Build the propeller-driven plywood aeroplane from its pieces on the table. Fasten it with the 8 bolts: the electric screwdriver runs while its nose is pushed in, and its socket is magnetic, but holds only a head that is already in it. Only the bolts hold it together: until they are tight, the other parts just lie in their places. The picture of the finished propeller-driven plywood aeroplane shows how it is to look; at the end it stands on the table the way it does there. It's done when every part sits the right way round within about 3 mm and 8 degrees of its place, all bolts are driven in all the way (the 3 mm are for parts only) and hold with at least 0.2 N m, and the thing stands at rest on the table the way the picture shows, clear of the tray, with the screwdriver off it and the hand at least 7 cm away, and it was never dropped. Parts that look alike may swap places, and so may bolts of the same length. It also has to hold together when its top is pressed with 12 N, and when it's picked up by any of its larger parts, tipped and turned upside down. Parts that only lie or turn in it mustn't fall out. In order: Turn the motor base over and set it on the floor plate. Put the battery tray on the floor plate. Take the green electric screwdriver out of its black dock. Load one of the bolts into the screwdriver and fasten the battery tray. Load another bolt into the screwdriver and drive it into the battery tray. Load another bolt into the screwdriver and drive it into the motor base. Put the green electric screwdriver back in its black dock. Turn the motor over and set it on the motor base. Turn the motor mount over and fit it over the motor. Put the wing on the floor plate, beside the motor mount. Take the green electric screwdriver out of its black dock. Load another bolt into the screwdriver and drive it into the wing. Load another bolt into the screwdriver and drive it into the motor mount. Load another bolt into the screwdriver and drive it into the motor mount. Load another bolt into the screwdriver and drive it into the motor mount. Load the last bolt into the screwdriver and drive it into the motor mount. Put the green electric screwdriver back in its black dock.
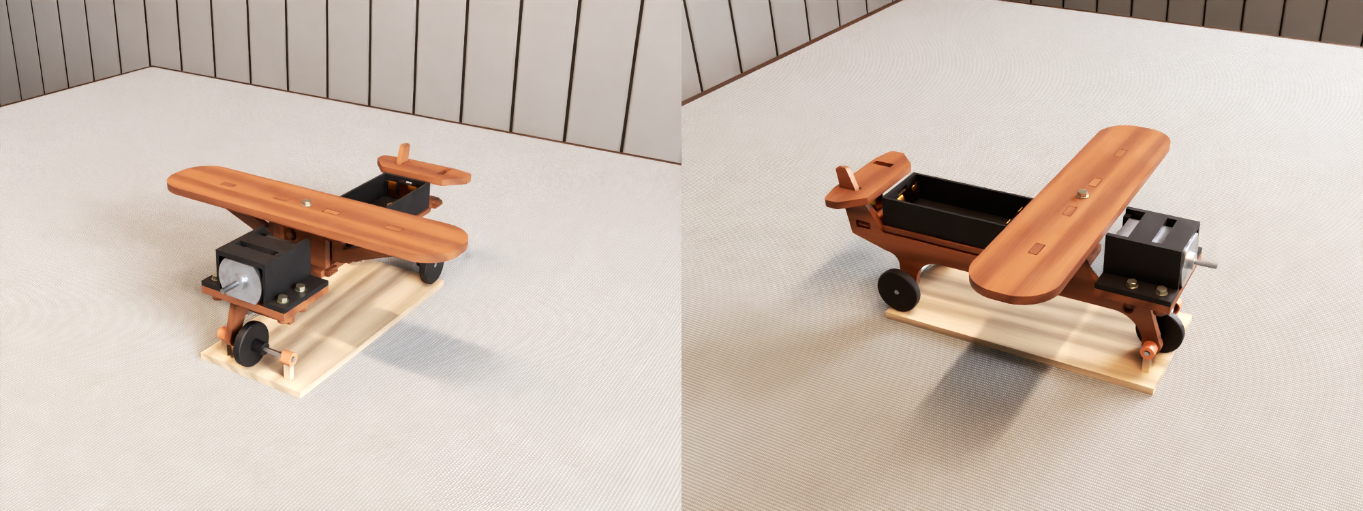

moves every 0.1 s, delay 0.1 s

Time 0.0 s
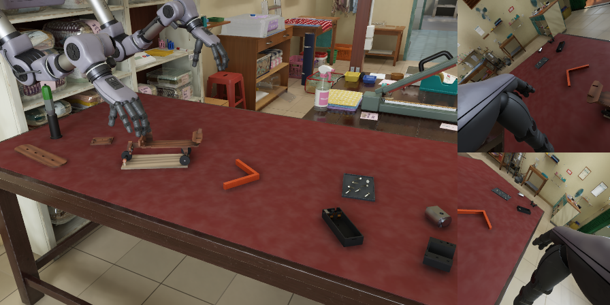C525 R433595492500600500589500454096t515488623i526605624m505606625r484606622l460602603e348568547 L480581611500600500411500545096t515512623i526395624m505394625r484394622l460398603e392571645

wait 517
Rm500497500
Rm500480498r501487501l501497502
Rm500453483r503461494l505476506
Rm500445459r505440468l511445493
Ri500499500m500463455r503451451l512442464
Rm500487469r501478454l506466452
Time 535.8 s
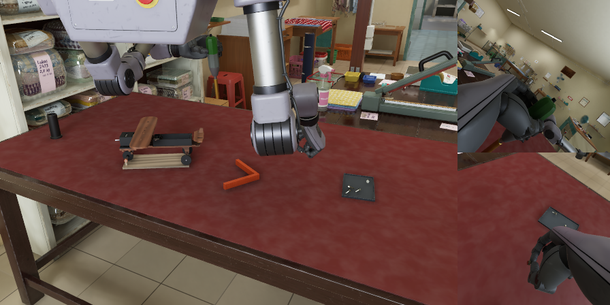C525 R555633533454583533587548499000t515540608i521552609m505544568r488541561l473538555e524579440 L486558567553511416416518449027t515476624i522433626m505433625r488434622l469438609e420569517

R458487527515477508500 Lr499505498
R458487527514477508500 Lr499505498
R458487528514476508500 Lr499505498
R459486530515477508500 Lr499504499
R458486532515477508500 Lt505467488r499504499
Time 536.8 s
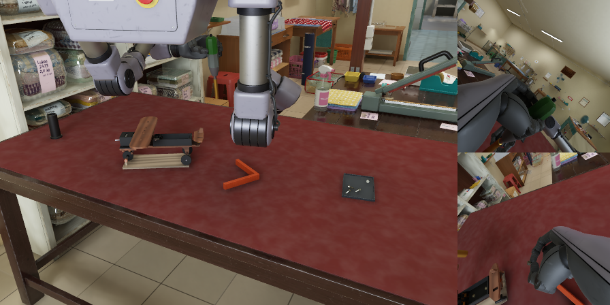C525 R507618562414551509534543584000t515540608i521552609m505544568r488541561l473538555e513580461 L486558567553511416416518449027t515476624i522433626m505433625r488434622l469438609e420569517

R460486529513479507500 Li499520493r499504499
R467485524510483506500 Li499520493r499504499
R476485517507488504500 Li499520493r499504499
R487486507504493502500 Li499520493r499504499
R494485501 Li499520493r499504499
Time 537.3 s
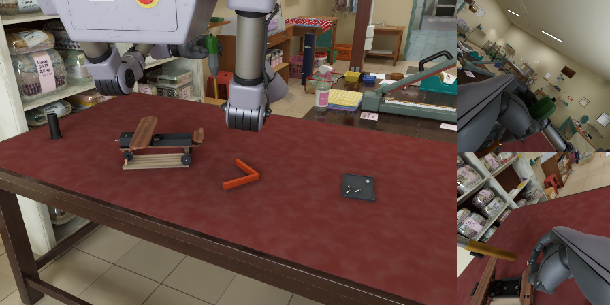C525 R490610573410542491504529596000t515540608i521552609m505544568r488541561l473538555e510578475 L486558567553511416416518449027t515476624i522433626m505433625r488434622l469438609e420569517

R498488499 Li499520493r499504499
R499494499500500501500 Li499520493r499504499
Li499520493r499504499
Li499520493r499504499
R500499501 Li499520493r499504499
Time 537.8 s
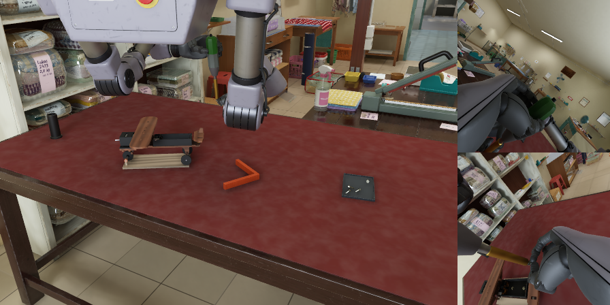C525 R489606572409541490502528596000t515540608i521552609m505544568r488541561l473538555e510578475 L486558567553511416416518449027t515476624i522433626m505433625r488434622l469438609e420569517

Li499520493r499504499
Li499520493r499504499
Li499520493r499504499
Li499520493r499504499
Li499520493r499504499
Li499520493r499504499
Rt502502500 Li499520493r499504499
Li499520493r499504499
Li499520493r499504499
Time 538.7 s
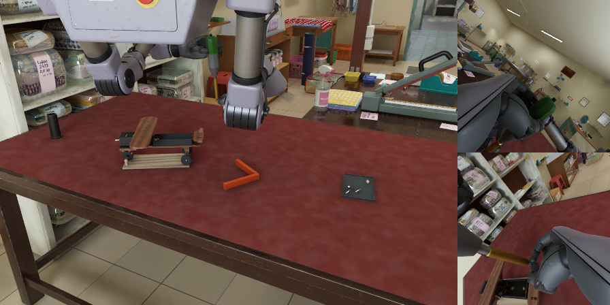C525 R489606572409541490502528596000t515540608i521552609m505544568r488541561l473538555e510578475 L486558567553511416416518449027t515476624i522433626m505433625r488434622l469438609e420569517

Li499520493r499504499
Rt501503499i500495497 Li499520493r499504499
Rt501504499m500500499r500500499 Li499520493r499504499
Rt501504498i500494496l500500499 Li499520493r499504499
Rt501505498m500500498r500500498l500501499 Li499520493r499504499
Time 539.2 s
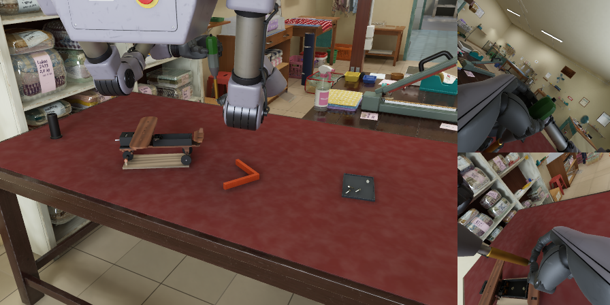C525 R489606572409541490502528596000t516540608i521552609m505544567r488541560l473539554e510578475 L486558567553511416416518449027t515476624i522433626m505433625r488434622l469438609e420569517

Rt501506497i500493495m500501498l500501498 Li499520493r499504499
Rm500501498r500501498 Li499520493r499504499
Rm500500498r500501498 Li499520493r499504499
Rt501507497i499492494m500500498l500500499 Li499520493r499504499
Rl500501499 Li499520493r499504499
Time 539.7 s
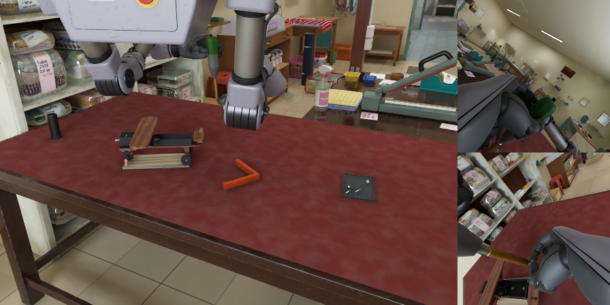C525 R489606572409541490502528596000t515540608i521552609m505544564r488542557l472539552e510578475 L486558567553511416416518449027t515476624i522433626m505433625r488434622l469438609e420569517

Rt501505498i499493496r500500499 Li499520493r499504499
Rt502502499i500495497m500500501r500500501 Li499520493r499504499
Rm500500502r500499502l500499502 Li499520493r499504499
Rm500499503r500499503 Lr499504499
R500499499498499500500t501503499l500499502 Lr499504499
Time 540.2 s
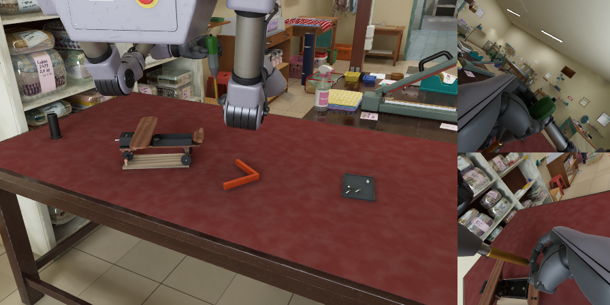C525 R489606572409541490502528596000t515540608i521551609m505544566r488542559l472539553e510578475 L486558567553511416416518449027t515476624i522433626m505433625r488434622l469438609e420569517

R499498499496498500500m500500502 Lr499504499
R499497500496499500500r500500501 Lr499504499
R500498500m500500501 Lr499504499
R501498500l500500501 Lr499504499
R502499500 Lr499504499
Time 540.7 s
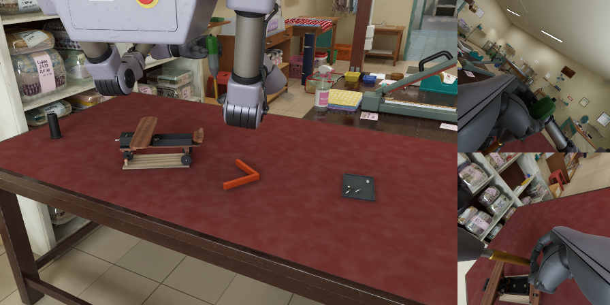C525 R489605572409540487501532595000t515540608i521551609m505544568r488541560l473539554e509578476 L486558567553511416416518449027t515476624i522433626m505433625r488434622l469438609e420569517

R503499501500499502500 Lr499504499
R502499500500499504500 Lr499504499
R501500500499499509500 Lr499504499
R499502500497498515500 Lr499504499
R498502500497497518500 Lr499504499
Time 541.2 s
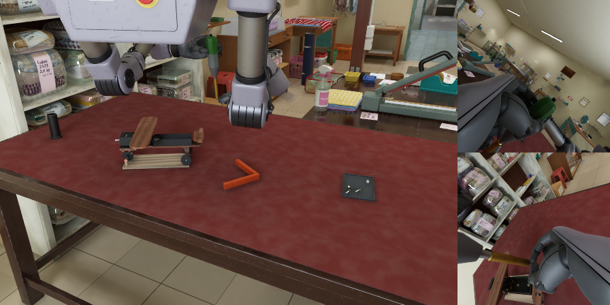C525 R489605572405529485495534594000t515540608i521551609m505544568r488541560l473539555e514578477 L486558567553511416416518449027t515476624i522433626m505433625r488434622l469438609e420569517

R498501500497498517500 Lr499504499
R498501499498499514500 Lr499504499
R499500500498499510500 Li499520493r499504499
R499500501499499505500 Lt504467488i499520493r499504499
Li499520493r499504499
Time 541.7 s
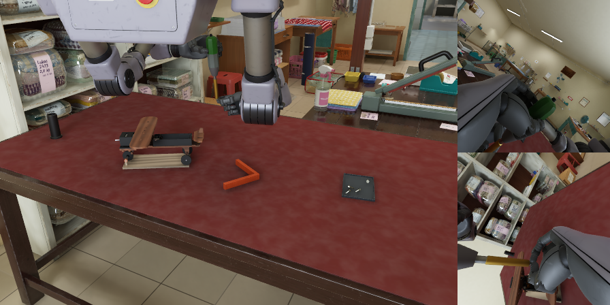C525 R488604572402507481485535592000t515540608i521551609m505544568r488541560l473539555e520577480 L486558567553511416416518449027t516476624i522433626m505433625r488434622l469438609e420569517

Lr499504499
R500501499500500500500 Lr499504499
Ri500496497 Lr499504499
Lr499504499
Lr499504499
Lr499504499
Lr499504499
Lr499504499
Lr499504499
Lr499504499
Lr499504499
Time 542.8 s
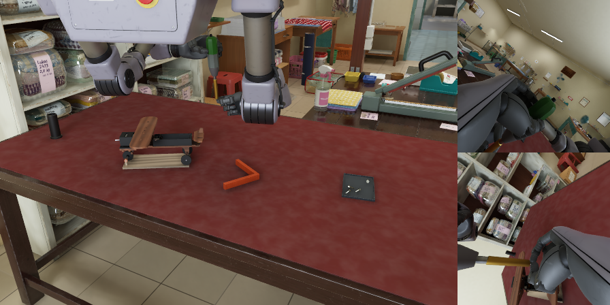C525 R488604571402507481485535592000t515540608i521551609m505544568r488541560l473539555e520577480 L486558567553511416416518449027t515476624i522433626m505434625r488434622l469438609e420569517

Lr499504499
Lr499504499
Lr499504499
Lr499504499
Lr499504499
Lr499504499
Lr499504499
Lr499504499
Lr499504499
Lr499504499
Lr499504499
Lr499504499
Lr499504499
Lr499503499
Lr499503499
Lr499503499
Lr499503499
Lr499503499
Lm500510496r499503499
Lr499503499
Lr499503499
Lr499503499
Lr499503499
Lr499503500
Lr499503500
Lr499503499
Lr499504499
Lr499504499
Li499519493r499503499
Lr499504499
Li499519493r499504499
Li499519493r499503499
Lt504466487i499519493r499503499
Li499519493r499503499
Li499519493r499503499
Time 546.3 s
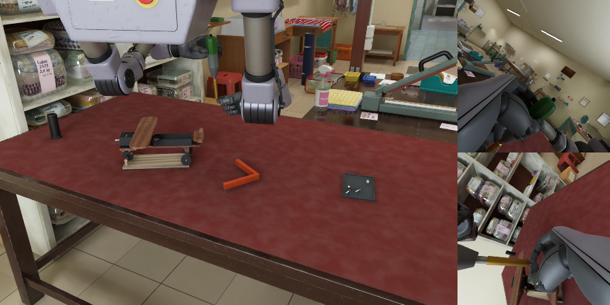C525 R488604571402507481485535592000t515540608i521551609m505544568r488541560l473539555e520577480 L486558567553511416416518449027t515476624i522433625m505434625r488434622l469438609e420569517

Li499519493r499503499
Li499519493r499503499
Lr499503499
Lr499503500
Lr499503500
Lr499503499
Lr499504499
Lr499504499
Lr499503499
Lr499503499
Lr499503499
Lr499503499
Lr499503499
Lr499503499
Lr499503499
Lr499503500
Lr499503500
Lr499503499
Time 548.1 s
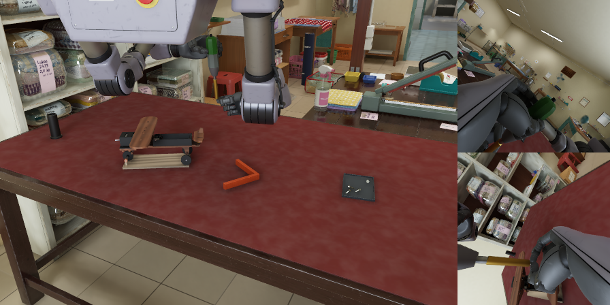C525 R488604571402507481485535592000t515540608i521551609m505544568r488541560l473539555e520577480 L486558567553511416416518449027t515476624i522433625m505434625r488434622l469438609e420569517

Lr499504499
Lr499504499
Lr499503499
Lr499503499
Lr499503499
Lr499503499
Lr499503499
Lr499503499
Li499519494r499503499
Li499519494r499503500
Lr499503500
Li499519493r499503499
Li499519493r499504499
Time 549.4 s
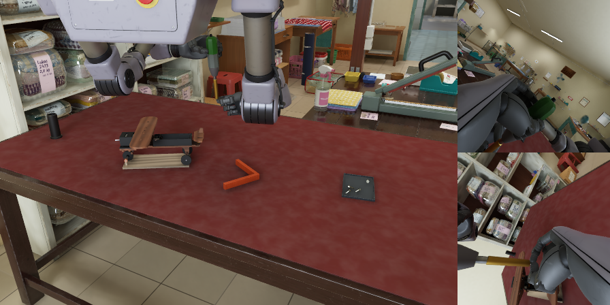C525 R488604571402507481485535592000t515540608i521551609m505544568r488541560l473539555e520577480 L486558567553511416416518449027t515476624i522433625m505434625r488434622l469438609e420569517

Li499519493r499504499
Lr499503499
Lr499504499
Lr499503499
Lr499503499
Lr499503499
Lr499503499
Rt501502499i500497498 Li499519494r499503499
Rt500501500i500499500 Li499519494r499503499
Rt500499500i500501500 Lr499503499
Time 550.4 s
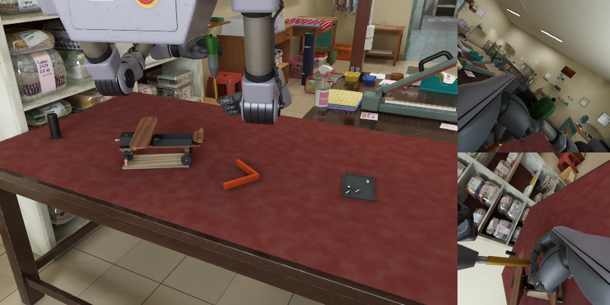C525 R488604571402507481485535592000t515540608i521551609m505544568r488541560l473539555e520577480 L486558567553511416416518449027t515476624i522433625m505434625r488434622l469438609e420569517

Li499519493r499503499
Rt500499500i500501500 Li499519493r499503499
Rt500498500i500502500 Lr499503500
Rt500496500i500504500 Lr499503500
Rt500493500i501508500m500500502r500499502l500499502 Lt505466487r499503499
Rm500500504r500499504l500499503 Li499519494r499504499
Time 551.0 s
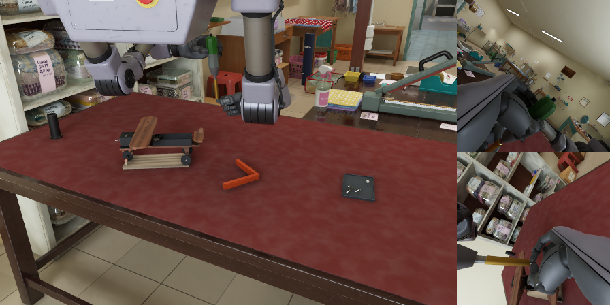C525 R488604571402507481485535592000t515536608i522555610m505544568r488541560l473539555e520577480 L486558567553511416416518449027t515476624i522433625m505434625r488434622l469438609e420569517

Rt500497500m500500505r500499504l500499503 Li499519494r499504499
Ri500501500r500500503l500499502 Li499519494r499503499
Rm500500502r500500502l500500502 Li499519493r499503499
R502502501m500500501l500500501 L500498500i499519493r499503499
R509507503m500500501 L498495500r499503499
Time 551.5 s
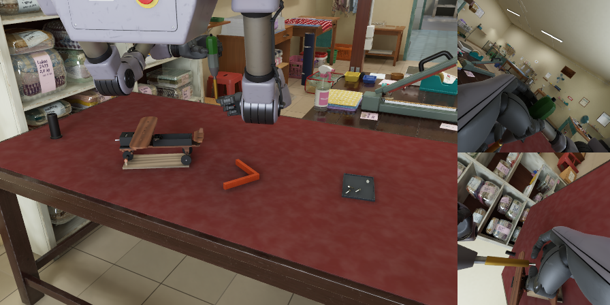C525 R488604571402507481485535592006t515532608i522561610m505544573r489540566l473538559e520576480 L486558567553511416416518449027t516476624i522433625m505434625r488434622l469438609e420569517

R518511505 L495494499500499500500t504466487r499503499
R531511506500500498500 L487498499499498500500i499519494r499503499
R540511502501500495500 L477504499498497500500i499519494r499503499
R544512491501501490500 L466510498497496501500i499519494r499503499
R544515481502501486500 L458513498497495501500r499503499
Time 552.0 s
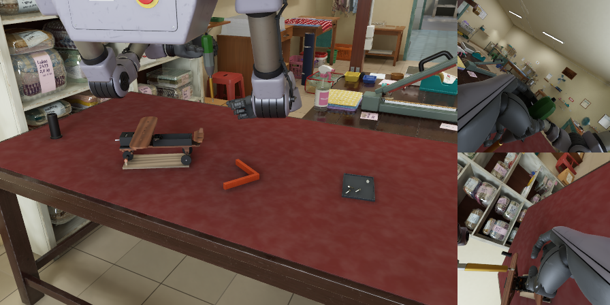C525 R500609573402510481485535593006t515532608i522561610m505544574r489540566l473538559e528574484 L481557566555510417417518447027t515475624i522433625m505434625r488434622l469438609e415571515

R543516474502501482500 L452515497497494501500r499503499
R544516472503501480500 L449515498496494501500i499519493r499503499
R544515471503501480500 L450514499496494501500r499503499
R545515470503501480500 L449515499496493501500r499503500
R545516469502501480500 L450515499496493500500i499519494r499503500
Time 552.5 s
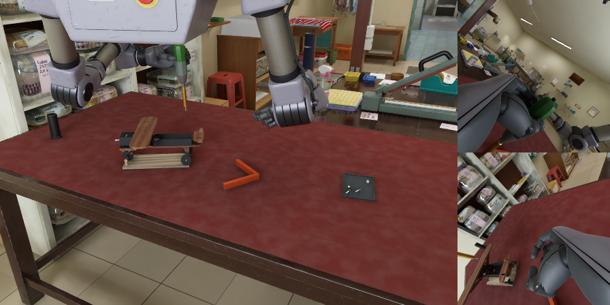C525 R525619560411543484499533594006t515532608i522561610m505544574r489540566l473538559e542575467 L455565565565506424424512436027t515475624i522433625m505434625r488434621l469438609e384573507

R543516470502501480500 L450514499496494500500i499519494r499503499
R543516471503501480500 L451514500496494501500i499519494r499504499
R543516472503501480500 L453515500497495501500r499504499
R543517471502501480500 L461514499497496501500r499504499
R543517471502502480500 L473512499498497500500i499519493r499504499
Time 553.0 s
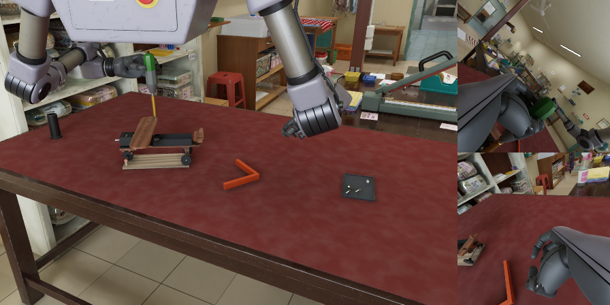C525 R549628545432572489512526596006t515532608i522561610m505544574r489540566l473538559e552572450 L430573565572503431431507428027t515475624i522433625m505433625r488434622l469438609e362566501

R545516470503502479500 L486514500499498500500r499504499
R544515469503501479500 L495515499r499504499
R543515470503501480500 L500510499i499519494r499504499
R541516471503501480500 Li499519494r499504499
R541517471502501480500 Li499519494r499504499
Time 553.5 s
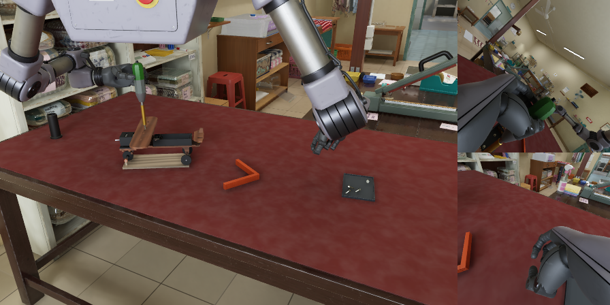C525 R570636531458591494521516596006t515532608i522561610m505544574r489540566l473538559e558567437 L425579565574502433433506426027t515475624i522433625m505433625r488434622l469438609e361565500

R541517471502501480500 Lr499504499
R541517472503502480500 Lr499504499
R538516474503502481500 Li499519493r499504499
R529513480502501485500 Lr499504499
R519510486501501490500 Lr499504499
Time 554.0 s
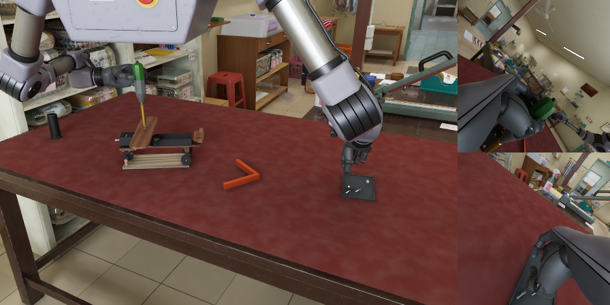C525 R594645516494600499527503596006t515532608i522561610m505544574r489540566l473538559e559562426 L425579565574502433433506426027t515475624i522433625m505433625r488434622l469438609e361565501

R509506494 Li499519494r499504499
Li499519494r499504499
R500500500500500499500 Li499519494r499504499
R500500500 Lr499504499
Lr499504499
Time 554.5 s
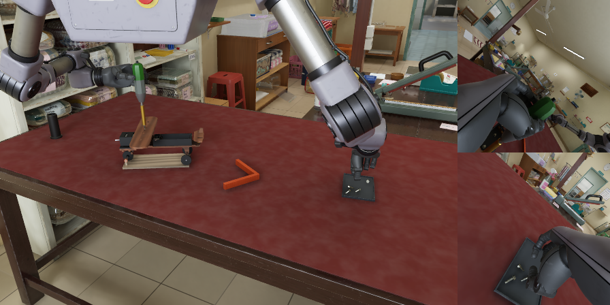C525 R598647514500600500527500596006t515532608i522561610m505544574r489540566l473538559e558563425 L425579565574502433433506426027t515475624i522433625m505433625r488434622l469438609e361565501

Lr499504499
Lr499504499
Lr499504499
Lr499504499
Lt505466487r499504499
Lr499504499
Lr499504499
Li499519493r499504499
Lr499504499
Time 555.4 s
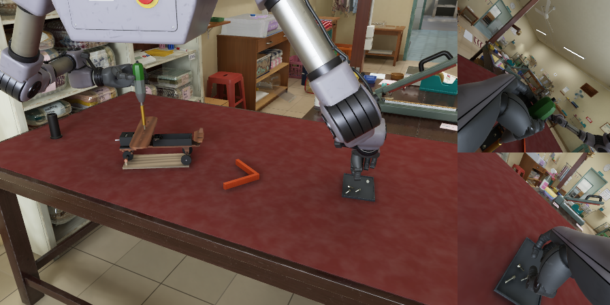C525 R598647513500600500527500596006t515532608i522561610m505544574r489540566l473538559e558563425 L425579565574502433433506426027t515475624i522433625m505433625r488434622l469438609e361565501

Lr498504499
Li499519494r498504499
Li499519494r498504499
Li499519494r498504499
Lr498504499
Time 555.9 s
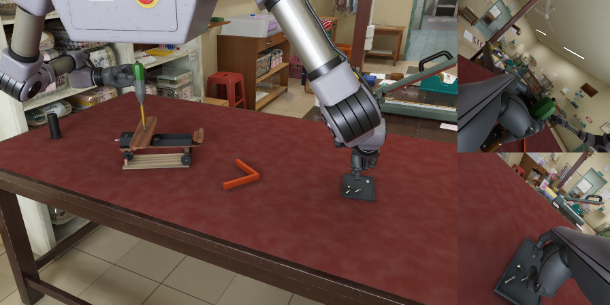C525 R598647513500600500527500596006t515532608i522561610m505544574r489540566l473538559e558563425 L425579565574502433433506426027t515475624i522433625m505433625r488434622l469438609e361565501

Lr498504499
Lr498504499
Lr498504499
Lr498504499
Lr498504499
Lr498504499
Lr498504499
Lr498504499
Lr498504499
Lr498504499
Lr498504499
Lr498504499
Lr498504499
Lr498504499
L500500500r498504499
L499501500r498504499
L499502500r498504499
L500502500r498504499
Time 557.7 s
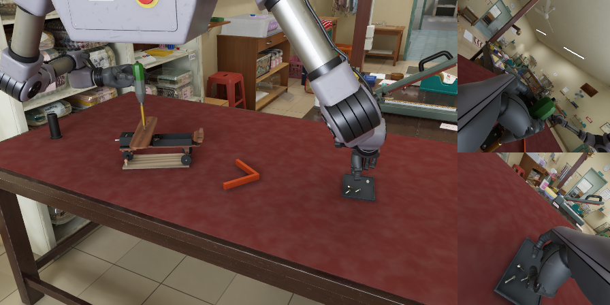C525 R598647513500600500527500596006t515532608i522561610m505544574r489540566l473538559e558563425 L425579565574502433433506426027t515475624i522433625m505433625r488434622l469438609e362565501

L500502500r498504499
L500502500r498504499
Lr498504499
Lr498504499
Lr498504499
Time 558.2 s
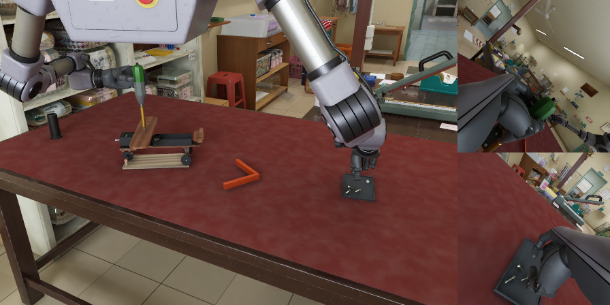C525 R598647513500600500527500596006t515532608i522561610m505544574r489540566l473538559e558563425 L425580565574502433433506426027t515475624i522433625m505433625r488434622l469438609e362566501

Lr498504499
Lr498504499
Lr498504499
Lr498504499
Lr498504499
Li499519494r498504499
Li499519494r498504499
Lr498504499
L500501501i499519493r498504499
L500503501r498504499
L500504500r498504499
L500504500i499518494r498503499
L500505500i499518494r498503499
L500504501i499518494r498503499
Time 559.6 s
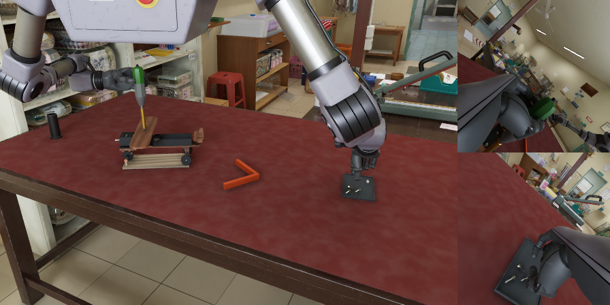C525 R598647513500600500527500596006t515532608i522561610m505544574r489540566l473538559e558563425 L425582565574502433433506426027t515475624i522433625m505433625r488434622l469438609e363566501

L500505500i499519494r498503499
Li499519494r498503499
Li499519494r498503499
Li499519493r498503499
L499503500i499519493r498503500
